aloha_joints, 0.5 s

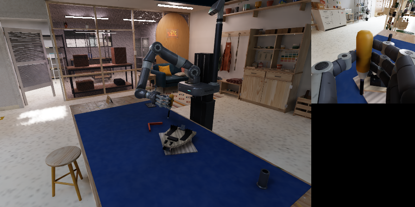R joints 23 53 16 108 6 108 -101, 408 149 265, -53 83 -14, 84 54 -1, 28, tips 0 -25 175, 30 26 178, 0 26 178, -30 26 177. Torso joints 820. Base. Camera 1134 1188 690, -47 -82 -33, -86 50 -2
[0.402, 0.917, 0.281, 1.887, 0.101, 1.876, -1.757, 0.18, 0.000, -0.025, 0.175, 0.030, 0.026, 0.178, 0.000, 0.026, 0.178, -0.030, 0.026, 0.177, 0.820, 0.000, 0.000, 0.000]

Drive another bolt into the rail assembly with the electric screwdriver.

[0.313, 1.046, 0.337, 1.914, 0.314, 1.787, -1.781, 0.09, 0.000, -0.003, 0.165, 0.030, 0.012, 0.173, 0.000, 0.016, 0.175, -0.030, 0.012, 0.173, 0.821, 0.000, 0.000, 0.000]
